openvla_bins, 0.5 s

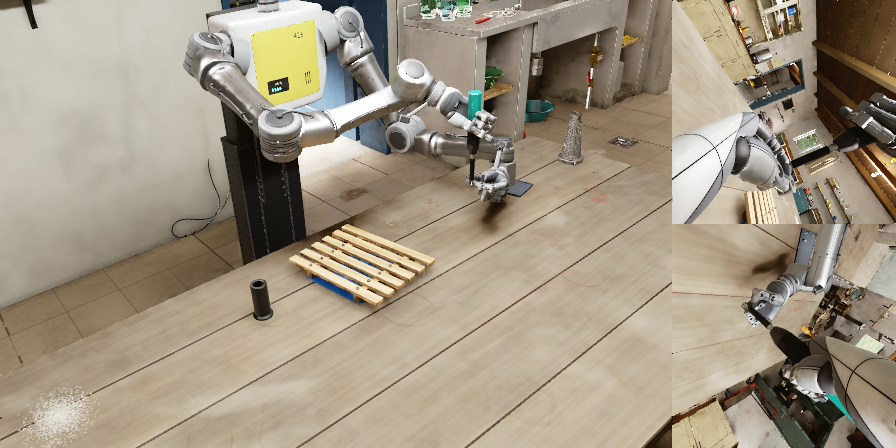R 359 -208 1402, 56 58 -59, 67 8 73, 0, tips 25 83 119, 25 78 90, 6 49 78, -12 46 76. L 349 -104 1530, -88 2 -48, -43 -45 78, 0, tips 19 -44 122, 19 -57 123, 7 -49 67, -11 -46 61. Base. Camera 876, -7 -86 -50

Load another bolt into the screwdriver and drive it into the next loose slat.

122 130 127 130 153 141 0 128 128 128 128 128 128 128 128 128 128 128 128 128 128 128 128 128 128 0 128 128 128 128 128 128 128 128 128 128 128 128 128 128 128
